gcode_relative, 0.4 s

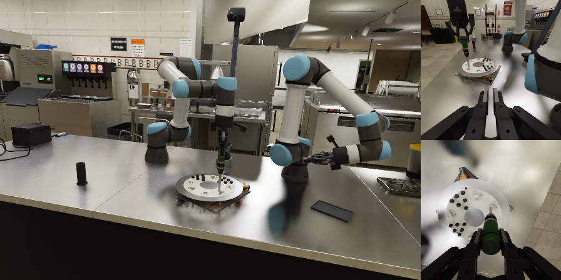R 473 62 234, 1 -1 -100, 98 22 1, 30. L 359 427 200, -9 -95 -29, -100 10 0, 8. Camera 1476 231 532, -95 -21 -25, -23 97 5

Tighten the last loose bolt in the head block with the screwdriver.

T1 G91 G1 X0.3 Y-0.1 Z-1.8 A0.0 B0.0 C0.0 S0.0
T2 G91 G1 X0.0 Y0.0 Z0.0 A0.0 B0.0 C0.0 S9.0
